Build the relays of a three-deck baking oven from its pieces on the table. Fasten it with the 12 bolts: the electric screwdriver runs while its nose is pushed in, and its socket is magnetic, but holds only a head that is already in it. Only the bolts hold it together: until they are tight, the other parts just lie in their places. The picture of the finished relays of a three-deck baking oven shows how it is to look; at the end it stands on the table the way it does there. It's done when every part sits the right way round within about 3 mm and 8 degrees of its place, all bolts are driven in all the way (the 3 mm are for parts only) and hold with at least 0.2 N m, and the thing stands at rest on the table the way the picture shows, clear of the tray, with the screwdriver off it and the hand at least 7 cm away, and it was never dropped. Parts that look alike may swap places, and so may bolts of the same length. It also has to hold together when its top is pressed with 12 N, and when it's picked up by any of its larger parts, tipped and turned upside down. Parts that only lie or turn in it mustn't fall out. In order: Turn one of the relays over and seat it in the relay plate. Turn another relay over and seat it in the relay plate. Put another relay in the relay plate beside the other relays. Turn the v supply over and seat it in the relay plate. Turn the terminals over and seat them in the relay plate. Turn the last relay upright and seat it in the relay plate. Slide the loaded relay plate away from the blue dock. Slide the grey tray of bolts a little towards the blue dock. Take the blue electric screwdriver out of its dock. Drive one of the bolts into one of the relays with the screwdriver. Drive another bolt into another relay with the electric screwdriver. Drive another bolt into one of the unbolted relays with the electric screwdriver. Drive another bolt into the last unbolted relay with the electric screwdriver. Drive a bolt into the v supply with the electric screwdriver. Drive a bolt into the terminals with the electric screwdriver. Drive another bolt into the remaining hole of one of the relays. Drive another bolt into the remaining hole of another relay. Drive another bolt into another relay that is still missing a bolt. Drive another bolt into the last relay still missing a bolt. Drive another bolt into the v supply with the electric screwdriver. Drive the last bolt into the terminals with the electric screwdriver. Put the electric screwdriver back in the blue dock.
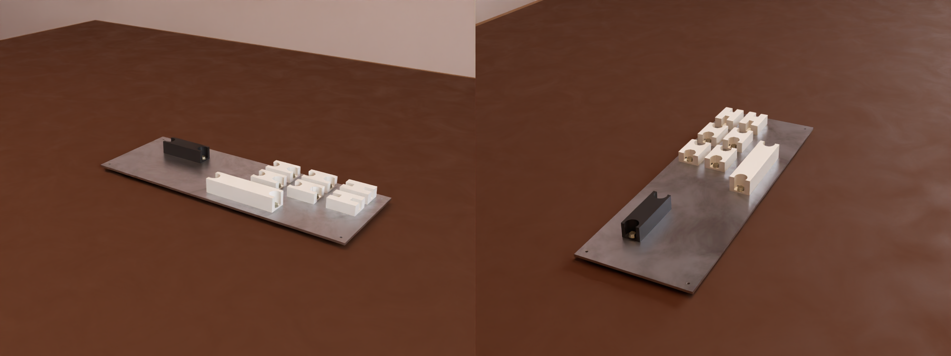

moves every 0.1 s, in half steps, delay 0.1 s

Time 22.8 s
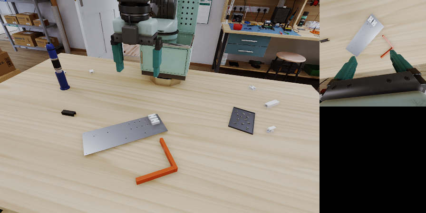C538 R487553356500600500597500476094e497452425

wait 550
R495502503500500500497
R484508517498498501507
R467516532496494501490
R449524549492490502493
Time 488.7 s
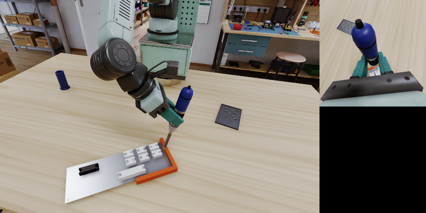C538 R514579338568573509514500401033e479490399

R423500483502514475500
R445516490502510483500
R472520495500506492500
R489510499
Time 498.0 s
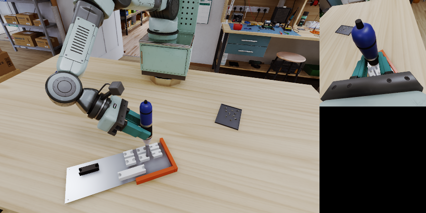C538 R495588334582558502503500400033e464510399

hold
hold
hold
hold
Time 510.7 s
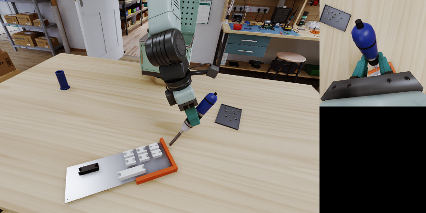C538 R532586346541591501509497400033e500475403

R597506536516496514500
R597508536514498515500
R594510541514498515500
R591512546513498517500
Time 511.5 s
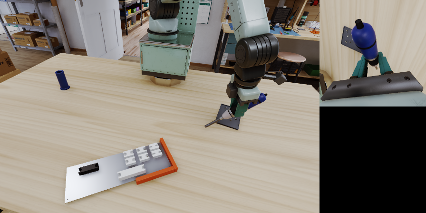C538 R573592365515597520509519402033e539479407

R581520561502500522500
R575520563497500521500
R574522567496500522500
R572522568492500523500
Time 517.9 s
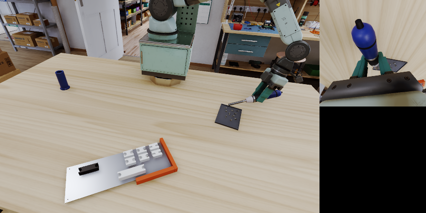C538 R616608407472596500500500400033e588496448

R495506481
R495508483
R498508492
R498510499
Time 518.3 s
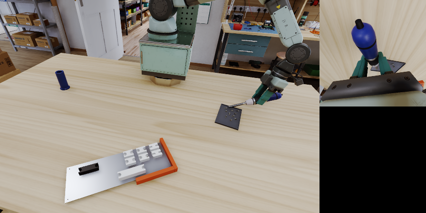C538 R615609404472596500500500400033e588498446

R496510501500502500500
R494506502
R496502501499500498500
R498502499
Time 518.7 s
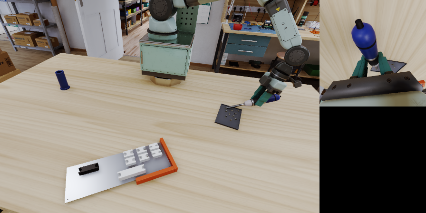C538 R614611404471596500500500400033e588500446

R498502499
R496502499
R496500501
R494500500
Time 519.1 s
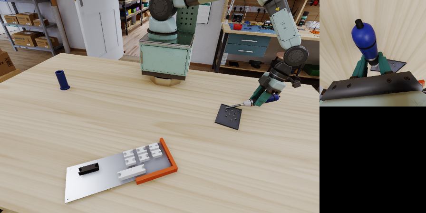C538 R613611404470596500500500400033e588499446

R491500498
R489500497
R487502499
R489502499
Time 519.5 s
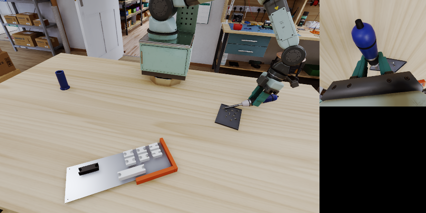C538 R611611404471596500500500400033e587498446

R489500499
R491500505499492496500
R493500514499484498500
R497500521501478498500
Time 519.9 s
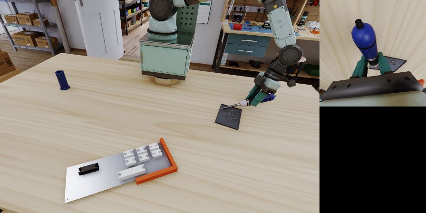C538 R608611405471596499504500400033e587496446

R498500523501476498500
R497500526501476498500
R493500527501474498500
R492500525501474496500
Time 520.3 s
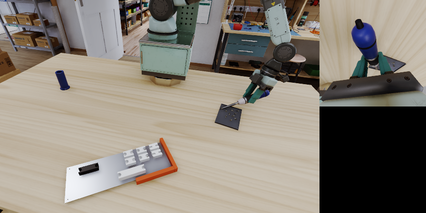C538 R607611410471596494522500402033e587493450

R490502525499474498500
R490502523501476498500
R487500522501476498500
R485500521501476498500
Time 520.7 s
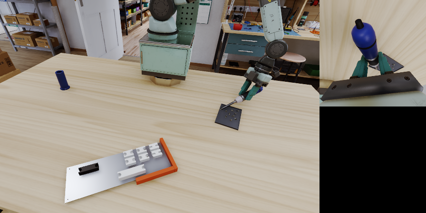C538 R605611415473596488540500408033e587489455

R483500521501474498500
R484500519501474498500
R482500517501474498500
R481500513501476498500
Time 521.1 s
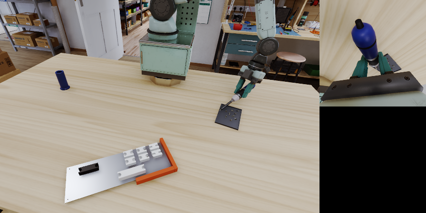C538 R601611419476595483558500418033e586485459

R482500509503480497500
R485500500504488499500
R492502492
R495502489501500498500
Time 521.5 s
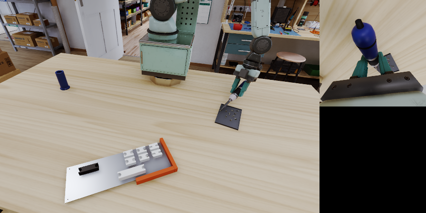C538 R597611420478596480567500426033e585482460

R495500489
R495500489
R495502489
R495502489e492498477
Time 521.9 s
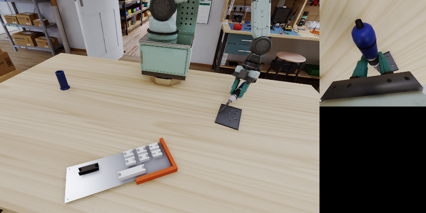C538 R596611417478596480567500426033e585482458

R495500489
R495500491
R495500491
R495500489
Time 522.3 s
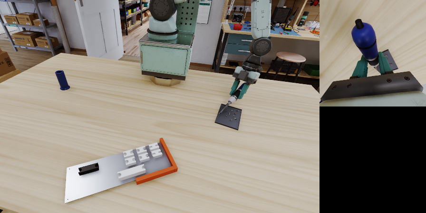C538 R595611415478596480567500426033e584482456

R495500489
R495500489
R495500489
R495500489
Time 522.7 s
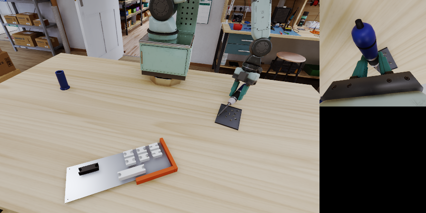C538 R593611412478596480567500426033e583482454

R495502489
R495502489
R495500491
R495500489
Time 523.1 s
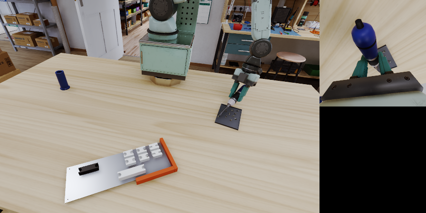C538 R592611410478595480567500426033e583482452

R495500489
R495502489
R495500489
R495500489
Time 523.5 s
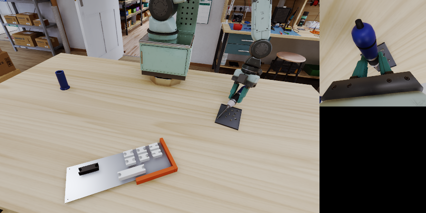C538 R591611407478595480567500426033e582482450

R495500489
R494500491501498498500
R492500494501496498500
R493500496
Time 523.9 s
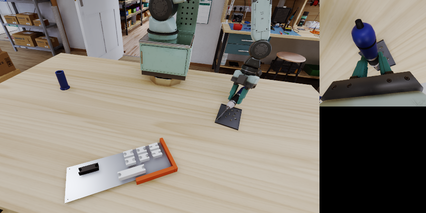C538 R590611405479596480568500427033e581482449

R493502496
R492502494
R495500495
R495500497
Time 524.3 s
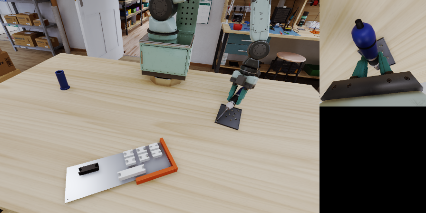C538 R588611404479595479569499428033e581482448

R498500499
R497500497
R495502497
R495502495
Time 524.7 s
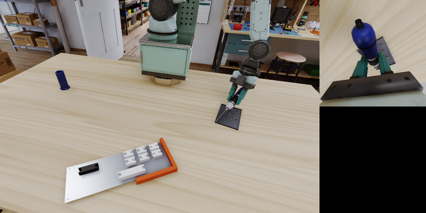C538 R588611403480596480569499427033e580482447

hold
R495500495
R492500494
R492502492
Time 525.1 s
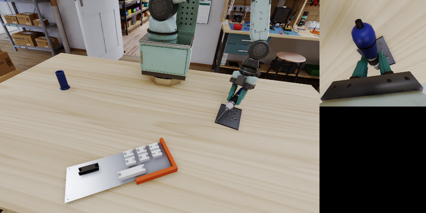C538 R588611403480596480569499427033e580482446

R492502492
R492502492
hold
hold
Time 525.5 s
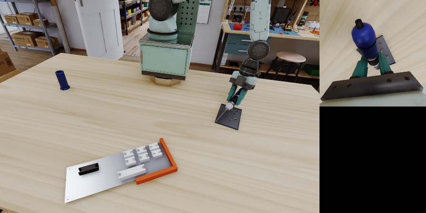C538 R587611402480596481568499427033e579481445

hold
hold
R492504494
hold
hold
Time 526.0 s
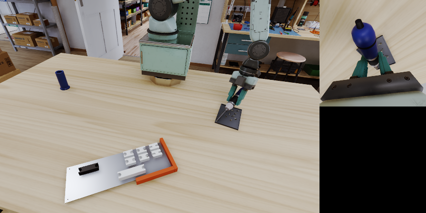C538 R587611402480596481568499427033e579481445

hold
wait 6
R492502494
R498498499
R503490503
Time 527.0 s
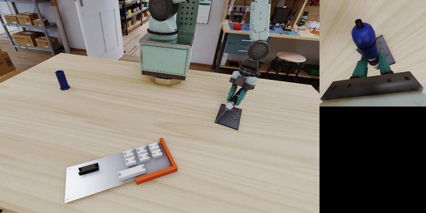C538 R587611403480596481568499427033e579481445

R503476503
R502462501
R505470503
hold
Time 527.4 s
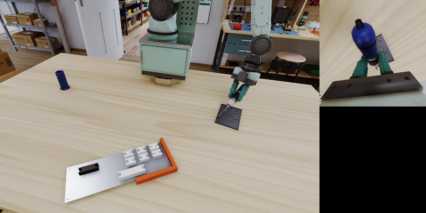C538 R588605403480596480568499427033e578478447

hold
hold
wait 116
R502498499500502500500
R510496497500508500500
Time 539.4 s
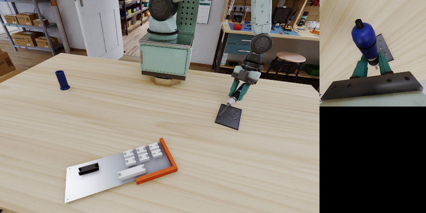C538 R588605403480596480568500427033e578477448

R517496495500514500500
R523498492500522500500
R524502489500524500500
R518510489500520500500
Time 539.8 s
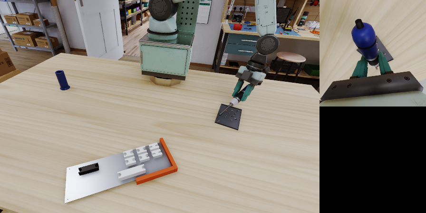C538 R592605402477596483558500419033e579479447

R511516493500512500500
R505512497500506500500
hold
hold
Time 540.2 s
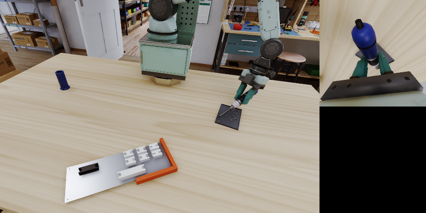C538 R594607401476596485551500414033e581483446

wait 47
R502502493500502500500
R507506481500504500500
R507508480500504500500
R503510489
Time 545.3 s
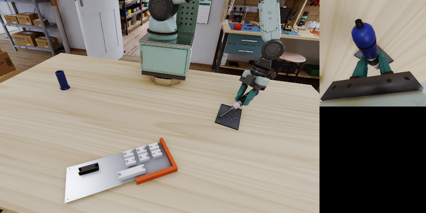C538 R595608399475596486550500414033e581485444

R498510494
R497510497
R498506499
R498504501
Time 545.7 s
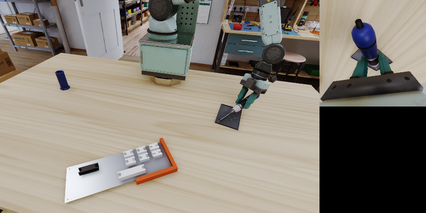C538 R595611397475596486549500413033e582487443

R498502499
R497502497
R498500494503502497500
R500500492503506497500
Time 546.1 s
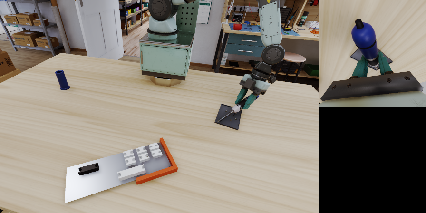C538 R594611397474595485550500413033e582488443

R503502487501514496500
R507502480501520496500
R508502477501522496500
R510500475501524496500
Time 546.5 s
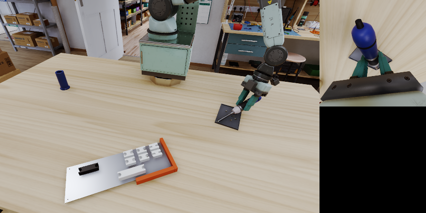C538 R595611394473595488541500409033e582490441

R510500475501524496500
R506500476501524496500
R506502482501518498500
R503502489
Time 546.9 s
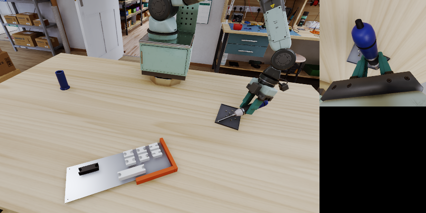C538 R596611388471596493524500403033e582494437

R502502491501502496500
R502500491501502496500
R503502487499508496500
R505500480499516496500
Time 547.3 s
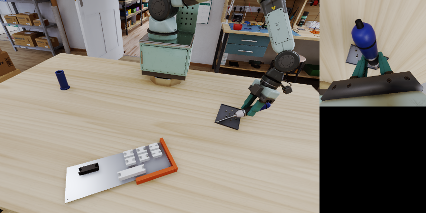C538 R597611386471595495519501402033e581496435

R503500474501522496500
R502500470501524496500
R503502472499524496500
R502502475499522496500
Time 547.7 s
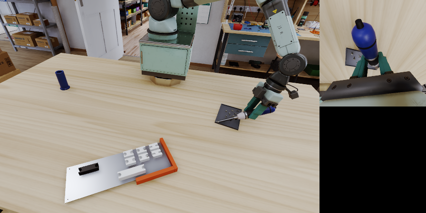C538 R597611381470596500503501400033e580500431

R502502477499518496500
R500500485499512496500
R500500492
R499500496499502496500
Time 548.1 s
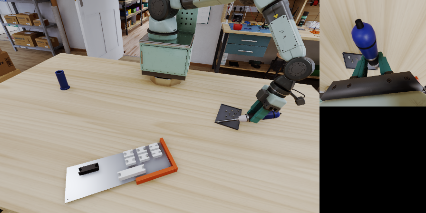C538 R597611377470595504489501401033e579504427

R498502499
hold
R498502501
R496502501
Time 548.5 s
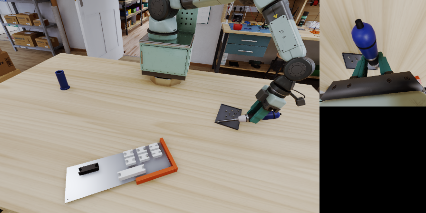C538 R597611377471595504488501401033e579504427

R494502500
R494500500
R494502500
R492502500e492492494
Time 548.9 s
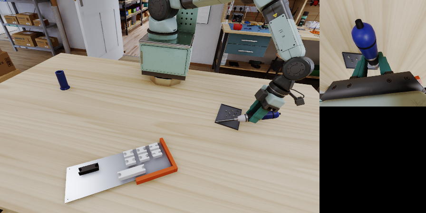C538 R596611377471596504488501401033e579502427

hold
hold
R492504500
hold
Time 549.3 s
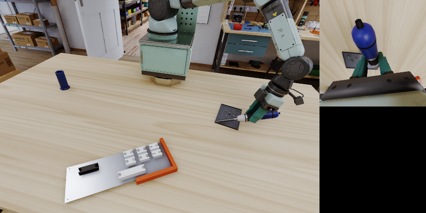C538 R596611377472596504488501401033e578502427

hold
hold
R498500499
R506492498
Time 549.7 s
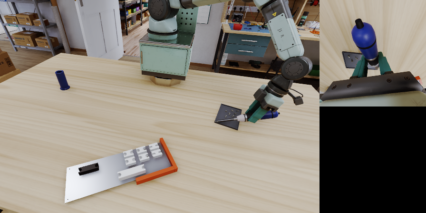C538 R596611377472596504488501401033e578501427

R510480497
R512464497
R510466499
R504482501
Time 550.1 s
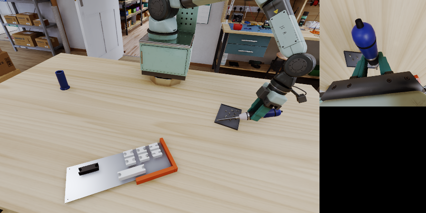C538 R597607377472596504488500401033e578500427

hold
R500496500
hold
R502498499
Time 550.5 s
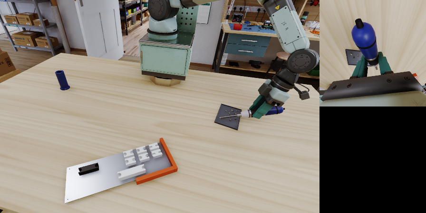C538 R598605377472596504488500401033e578498428

hold
hold
hold
hold
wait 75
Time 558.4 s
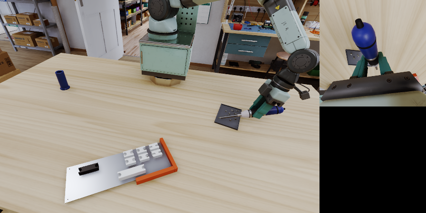C538 R598605377472596504488500401033e578499428

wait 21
R495496497499500498500
R481490484498500492500
R463482471498502486500
R445474457499502480500
R432468448498502476500
